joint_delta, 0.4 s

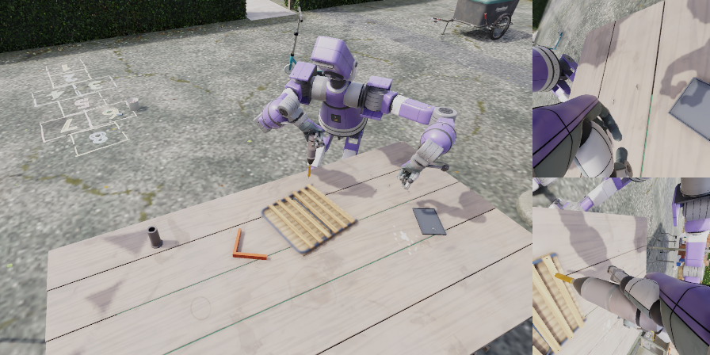R joints 108 15 -41 88 93 -92 -107, 552 57 262, 56 54 -63, -82 47 -32, 0, tips 70 93 79, 21 37 84, 5 38 73, -12 43 47. L joints 131 76 -93 88 -70 102 19, 462 411 123, 41 -20 -89, 91 20 37, 4, tips 18 -33 106, 18 -61 108, 7 -43 74, -10 -40 66. Torso joints 307. Base. Camera 1641 343 1063, -69 -33 -64, -42 91 -1

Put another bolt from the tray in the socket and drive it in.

R487501497501495502496500t494503502i500498494m500501494r499503499 L493438479382273608317499t500500500i500501500m500500500r500500500 T510 B500500500
